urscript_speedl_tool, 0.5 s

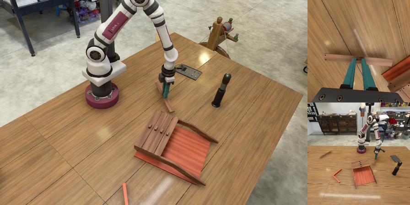R 123 777 811, 1 100 0, 32 0 -95, 17. Camera 829, 6 72 69, 100 -8 0

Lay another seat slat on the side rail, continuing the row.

speedl(in_tool([-0.011, 0.128, -0.152, -0.01, -0.01, 0.36]), a=5)
rq_move(226)
